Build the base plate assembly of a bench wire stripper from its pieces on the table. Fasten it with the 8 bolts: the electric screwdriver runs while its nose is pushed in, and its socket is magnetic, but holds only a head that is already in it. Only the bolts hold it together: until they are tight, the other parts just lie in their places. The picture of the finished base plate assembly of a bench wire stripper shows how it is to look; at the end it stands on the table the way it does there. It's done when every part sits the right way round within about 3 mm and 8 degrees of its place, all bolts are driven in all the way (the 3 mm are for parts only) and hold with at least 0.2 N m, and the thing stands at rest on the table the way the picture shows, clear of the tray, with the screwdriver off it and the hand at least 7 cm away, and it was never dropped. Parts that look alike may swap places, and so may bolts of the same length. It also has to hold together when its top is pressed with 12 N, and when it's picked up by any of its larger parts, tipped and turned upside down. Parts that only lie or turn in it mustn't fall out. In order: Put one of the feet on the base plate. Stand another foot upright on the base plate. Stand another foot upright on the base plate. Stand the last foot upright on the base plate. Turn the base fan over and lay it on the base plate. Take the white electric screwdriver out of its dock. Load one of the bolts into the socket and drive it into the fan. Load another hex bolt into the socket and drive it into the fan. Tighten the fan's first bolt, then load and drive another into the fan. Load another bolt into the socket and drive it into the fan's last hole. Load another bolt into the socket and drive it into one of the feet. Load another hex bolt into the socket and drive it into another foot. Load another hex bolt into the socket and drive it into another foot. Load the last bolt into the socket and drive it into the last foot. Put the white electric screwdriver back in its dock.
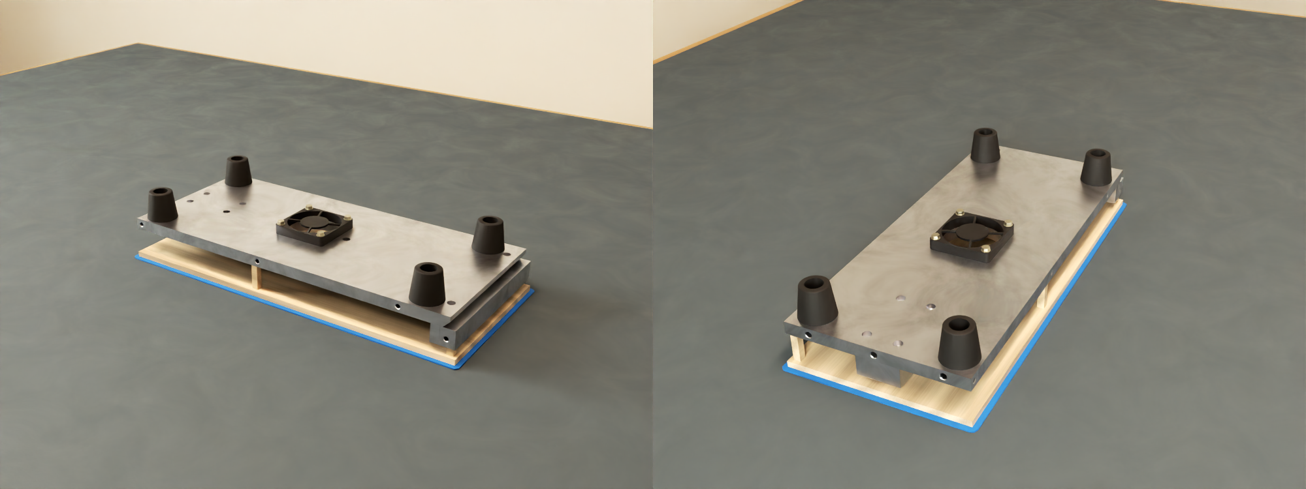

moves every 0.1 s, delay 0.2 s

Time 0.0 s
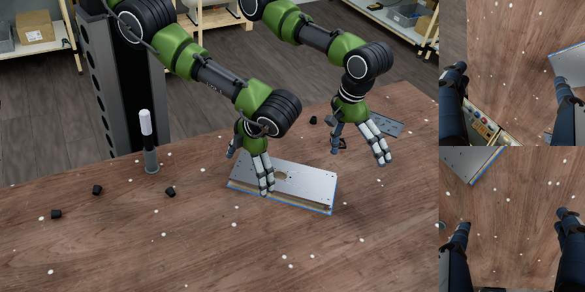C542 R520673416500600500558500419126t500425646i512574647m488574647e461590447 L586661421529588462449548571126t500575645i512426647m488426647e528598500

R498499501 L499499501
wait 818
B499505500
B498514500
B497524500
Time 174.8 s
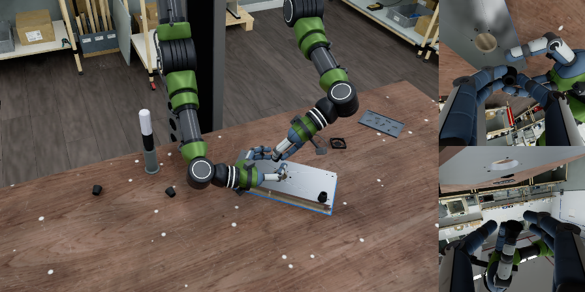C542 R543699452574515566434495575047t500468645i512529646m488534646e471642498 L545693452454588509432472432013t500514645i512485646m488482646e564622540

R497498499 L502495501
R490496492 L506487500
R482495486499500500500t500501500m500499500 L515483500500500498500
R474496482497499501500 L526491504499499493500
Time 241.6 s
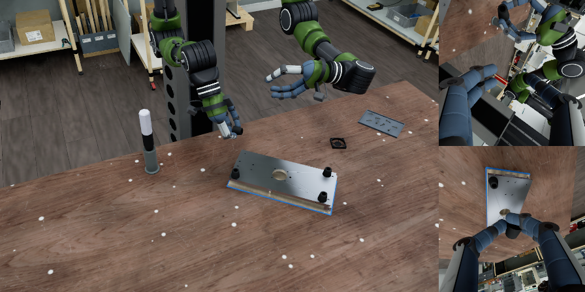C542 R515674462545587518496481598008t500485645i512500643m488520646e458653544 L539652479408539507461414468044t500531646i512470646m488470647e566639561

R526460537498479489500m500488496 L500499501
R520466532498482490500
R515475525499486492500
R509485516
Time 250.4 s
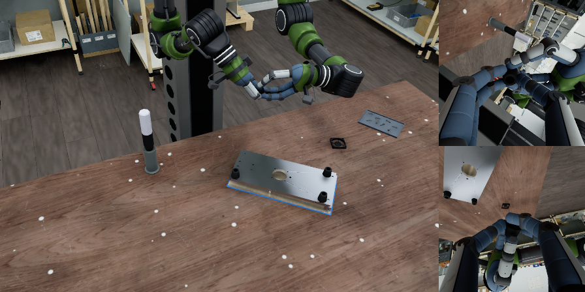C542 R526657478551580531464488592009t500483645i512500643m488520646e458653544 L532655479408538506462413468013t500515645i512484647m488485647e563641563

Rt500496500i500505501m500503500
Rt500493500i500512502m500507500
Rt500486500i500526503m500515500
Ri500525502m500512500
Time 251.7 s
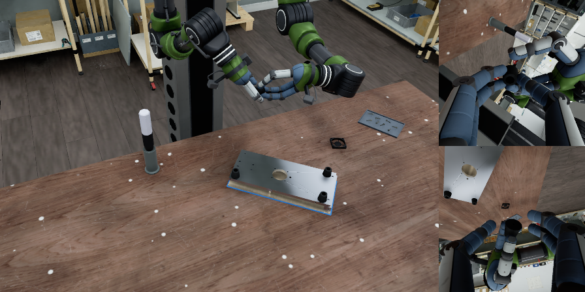C542 R525655477552580531464488592048t500467646i512531646m488532646e459653542 L534654479408539506462413468013t500515645i512484647m488485647e564640563

R476495493520519491500 L490541503495504471500
R475502494524523490500 L485547504495504467500i500509497
R475506495526525490500 L483548505495505466500
R476508494527526490500 L483549504494505466500
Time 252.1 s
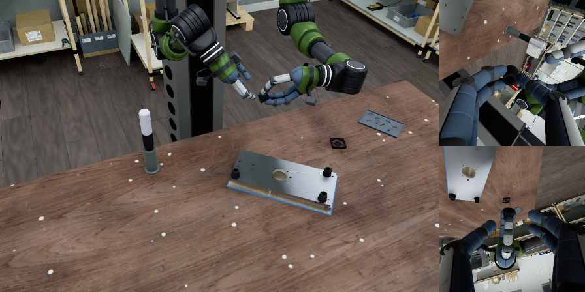C542 R518651474562570535477474594048t500467646i512532646m488532646e459653542 L535664479421560506440424473013t500515645i512484647m488485646e562641563

R478508494527527490500 L483550503494505466500m500508497
R478509494527527490500 L483551503494505466500
R478508494526528490500 L482551502494504466500
R478508494526528491500 L482552504494504466500
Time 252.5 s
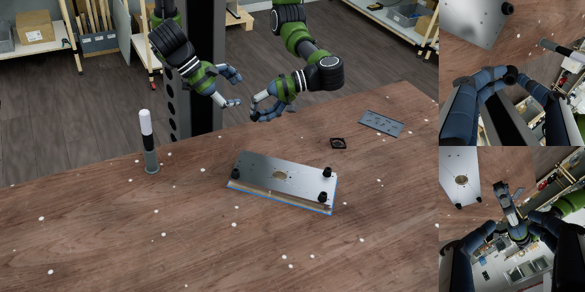C542 R511653471580551532500446584048t500467646i512532646m488532646e458653546 L529682479450587506414452481013t500515645i512484646m488485646e555643565

R479509494526528491500 L482551504494505466500
R480510494526527491500 L485546503495504471500
R481510493526527491500 L490538503496503481500
R482510492526528492500 L495527502497501490500
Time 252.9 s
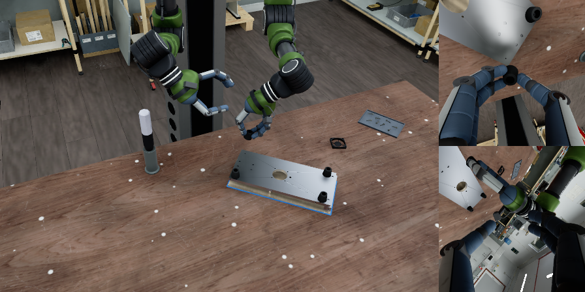C542 R504655469591536519516425564048t500467646i512532646m488532646e459653550 L525698480483598503402483487013t500515645i512485646m488485646e549644567

R483510492526528492500
R484509492526528493500
R484509492526528493500 L500501502
R484509491526529493500
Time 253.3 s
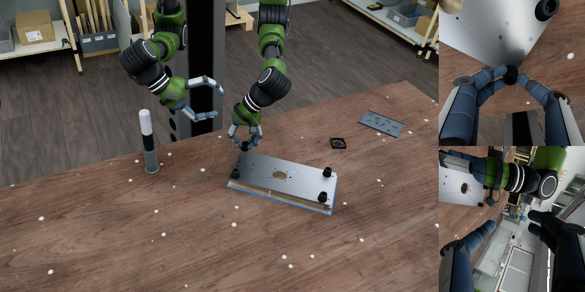C542 R498659465597523494523407527048t500467646i512532646m488532646e461652556 L522708480500600500401500489013t500515645i512485646m488485646e545645568

R484510491526529493500
R485510490526529493500 L500499501
R486510490526529494500
R486511489526529494500
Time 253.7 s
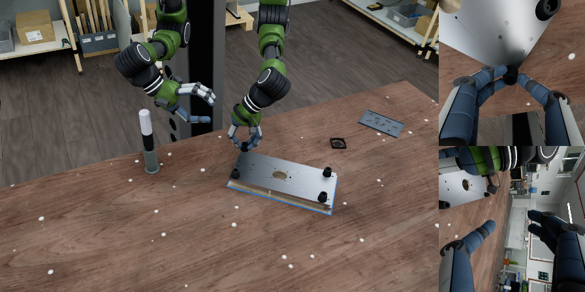C542 R492662461593521469519402490048t500467646i512532646m488532646e462652559 L522709480500600500401500489013t500515645i512485646m488485646e545645568

R486510489526529495500
R487510488526529495500
R488510488525529495500
R489510487525529495500
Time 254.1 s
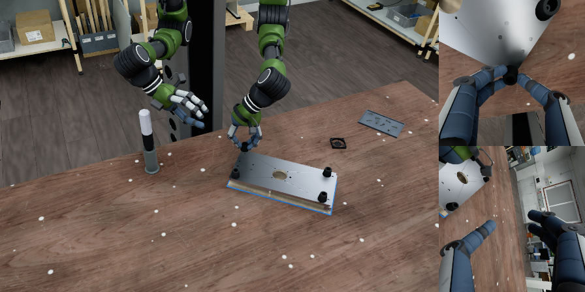C542 R487666456580528447504410457048t500467646i512532646m488532646e463652560 L522709480500600500401500489013t500515645i512485646m488485646e545645568

R490511486526529495500
R490511485526530496500
R490511484526530496500
R490511484526530497500
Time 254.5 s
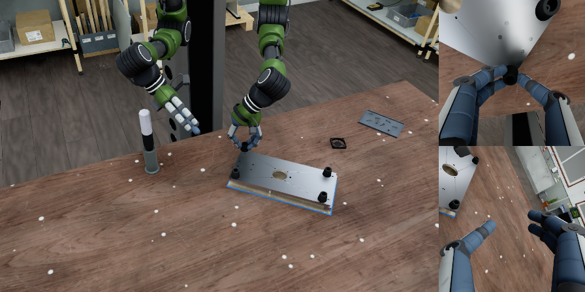C542 R483670451561543434481427435048t500467646i512532646m488532646e462652559 L522709480500600500401500489013t500515645i512485646m488485646e545645568

R490511484526529497500
R491512484526529497500
R491513482526529497500
R492514481526530497500
